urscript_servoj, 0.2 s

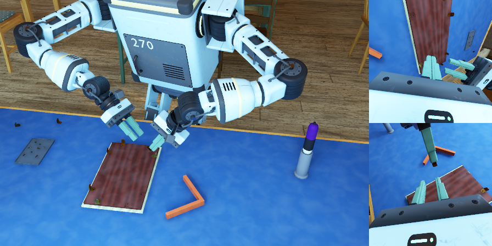R joints 103 23 -110 109 60 -22 -167, 412 88 150, 11 76 -64, 99 -6 10, 26. L joints 87 60 -85 116 89 -50 50, 436 169 145, 12 -56 -82, -4 -83 56, 0. Torso joints 461. Base. Camera 1200 628 878, -74 -34 -59, -42 91 0
servoj([1.7930, 0.4092, -1.9180, 1.9103, 1.0392, -0.3844, -2.9169]) # right
rq_move(196) # right
servoj([1.5251, 1.0449, -1.4917, 2.0287, 1.5568, -0.8648, 0.8748]) # left
rq_move(255) # left
set_torso([0.461])
set_base([0.000, 0.000, 0.0000])

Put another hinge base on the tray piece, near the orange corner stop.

servoj([1.7939, 0.5283, -1.9102, 2.0087, 1.1032, -0.4710, -2.7714]) # right
servoj([1.5861, 0.8962, -1.5353, 1.8808, 1.4691, -1.0439, 1.0411]) # left
